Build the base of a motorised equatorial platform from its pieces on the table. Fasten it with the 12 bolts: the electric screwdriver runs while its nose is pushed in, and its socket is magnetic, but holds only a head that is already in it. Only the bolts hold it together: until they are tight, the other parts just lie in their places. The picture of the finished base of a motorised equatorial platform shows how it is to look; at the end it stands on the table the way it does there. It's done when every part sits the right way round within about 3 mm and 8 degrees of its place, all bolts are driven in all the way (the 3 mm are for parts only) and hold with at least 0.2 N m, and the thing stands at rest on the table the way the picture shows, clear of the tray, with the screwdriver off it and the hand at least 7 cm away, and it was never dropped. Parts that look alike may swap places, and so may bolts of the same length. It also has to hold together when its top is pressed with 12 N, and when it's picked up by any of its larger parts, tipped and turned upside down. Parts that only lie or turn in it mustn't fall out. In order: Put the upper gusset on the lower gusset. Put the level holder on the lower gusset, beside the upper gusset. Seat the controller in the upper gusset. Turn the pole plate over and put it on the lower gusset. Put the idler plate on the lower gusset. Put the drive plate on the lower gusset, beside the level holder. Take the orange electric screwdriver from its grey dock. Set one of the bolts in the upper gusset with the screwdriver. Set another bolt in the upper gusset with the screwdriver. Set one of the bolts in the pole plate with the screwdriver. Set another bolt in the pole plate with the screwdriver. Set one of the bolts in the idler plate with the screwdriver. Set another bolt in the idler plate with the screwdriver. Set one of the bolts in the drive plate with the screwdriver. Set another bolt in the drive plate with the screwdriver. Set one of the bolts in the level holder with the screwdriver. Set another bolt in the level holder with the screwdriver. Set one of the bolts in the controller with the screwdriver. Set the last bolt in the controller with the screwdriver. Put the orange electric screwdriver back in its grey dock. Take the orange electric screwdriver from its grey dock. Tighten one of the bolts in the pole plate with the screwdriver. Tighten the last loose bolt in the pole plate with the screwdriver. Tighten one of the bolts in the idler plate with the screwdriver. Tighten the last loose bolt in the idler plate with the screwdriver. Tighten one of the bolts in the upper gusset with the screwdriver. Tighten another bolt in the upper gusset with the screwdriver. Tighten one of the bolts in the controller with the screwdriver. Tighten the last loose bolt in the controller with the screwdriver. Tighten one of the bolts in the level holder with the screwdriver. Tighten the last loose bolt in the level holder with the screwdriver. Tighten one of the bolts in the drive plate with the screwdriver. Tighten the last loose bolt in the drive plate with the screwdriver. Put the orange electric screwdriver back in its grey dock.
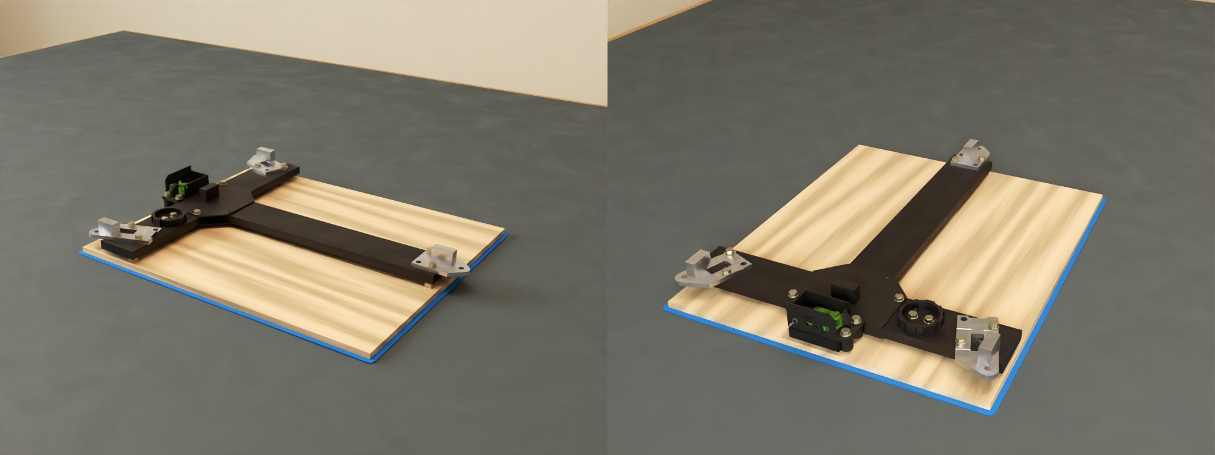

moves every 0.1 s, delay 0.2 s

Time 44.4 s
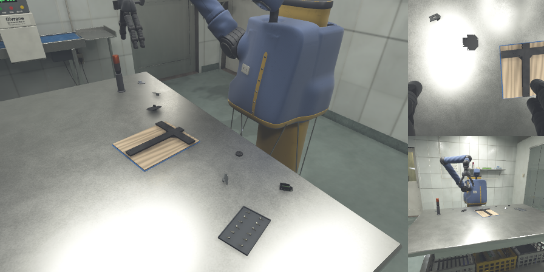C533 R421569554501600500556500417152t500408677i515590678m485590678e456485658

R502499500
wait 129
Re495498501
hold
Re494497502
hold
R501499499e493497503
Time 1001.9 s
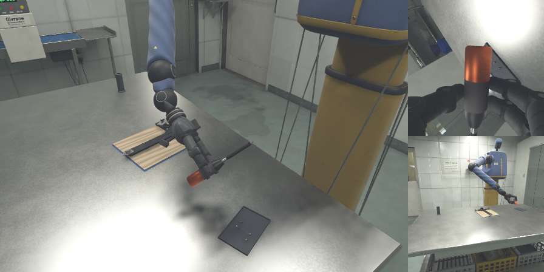C533 R501626405549552430528566569028t500474676i515525678m485525678e463509549

R484494541512525472500e513508555
R483494540512525470500
R484494540511524469500
R487495541510523469500
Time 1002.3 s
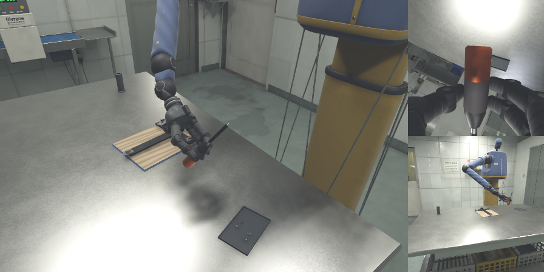C533 R492624426541547422579524556028t500474676i515525678m485525678e470514581

R487495541510523468500
R487494540509522468500e518501542
R487493540508522467500t500521492
R486492539506521467500
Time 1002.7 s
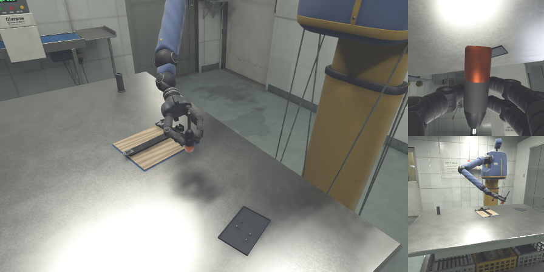C533 R486622442535542416594480529028t500474676i515525678m485525678e476516597

R485492540505520466500
R485493539505519465500
R484493539505518464500e518495529
R485493539504518464500
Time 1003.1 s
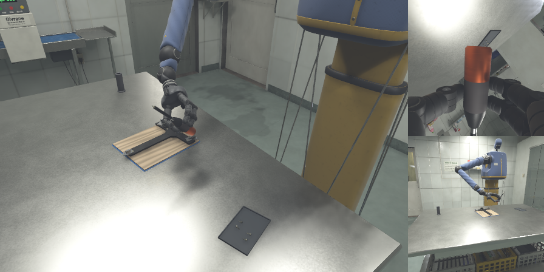C533 R479619459527535410575434497028t500474676i515524677m485525678e485515615

R486493539503517464500i500484495
R486494540502516463500
R484493539501515463500
R484493539500514462500e514497518
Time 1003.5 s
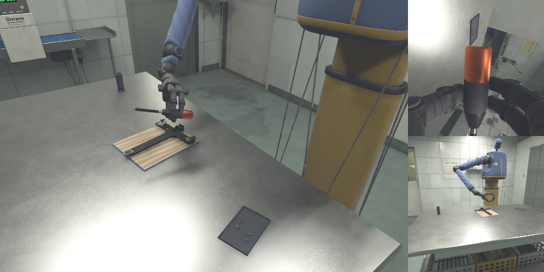C533 R472617477520528406525406478028t500474676i515524677m485525678e493512628

R484492539499513462500
R483492540499513461500
R483492539498511462500
R484492537497510462500
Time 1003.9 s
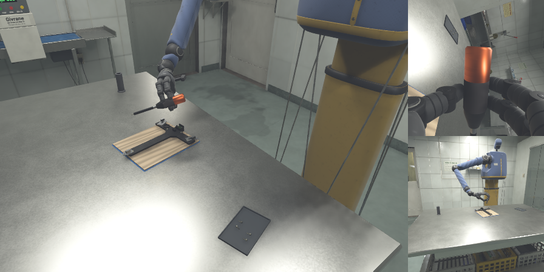C533 R463613497512517402457412479028t500474676i515524677m485525678e502509639

R484493536497509462500
R484494537497507463500
R485496536496506465500
R486498534495506466500e511516503
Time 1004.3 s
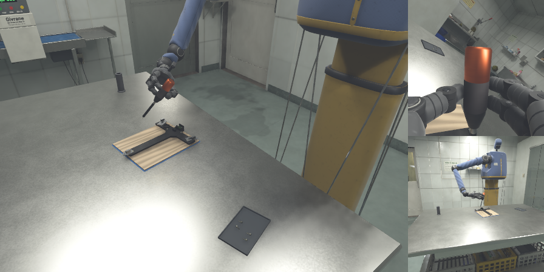C533 R456611511508509401418444488028t500474676i515524677m485525678e506509643

R487503530496505469500
R490507522496504477500
R494510514497503484500
R498511507498501491500
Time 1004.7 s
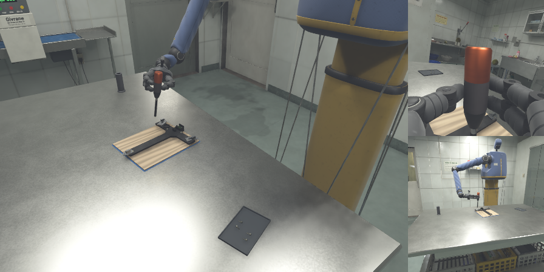C533 R449612527502501400400492498028t500474676i515524677m485525678e512514646

R500509502499501497500
R501506499
R502503498
R501500499500500500500
